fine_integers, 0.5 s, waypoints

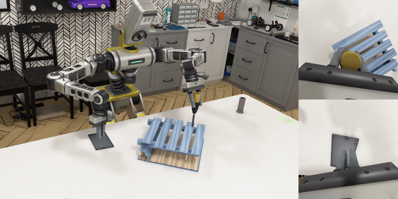R 393 -388 68, 0 0 -100, 22 -98 0, 10. L 590 56 225, 44 1 -90, 0 -100 -1, 36. Base. Camera 1645 -1066 944, -72 55 -42, 58 81 7
39258,-38753,6764,-31188,-3435,18,982,59046,5568,22460,-30553,30,-7044,3607,0,0,0

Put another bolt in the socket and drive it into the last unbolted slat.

38939,-38871,5761,-31299,-2208,16,991,59127,5512,21762,-30587,55,-6973,2628,-3,7,2
